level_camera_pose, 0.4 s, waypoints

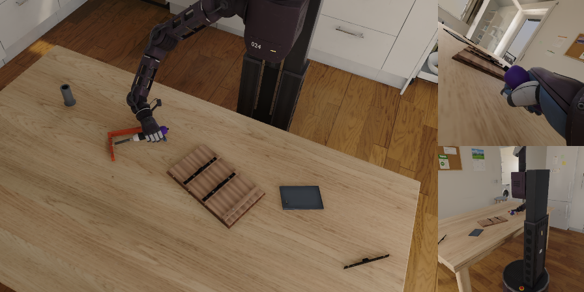R -157 1196 941, 39 82 -43, 28 -55 -79, 0, tips 30 51 88, 16 29 64, 5 27 62, -7 23 58, -18 24 54. Base. Camera 1208, 4 79 62, 100 -6 0
R461799485539582457528445421000t500500500i500500500m500500500r500500500l500500500 B500500500

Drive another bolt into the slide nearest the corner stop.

R460802485538582457529445421000t499510495i501509479m500512485r499511485l501510486
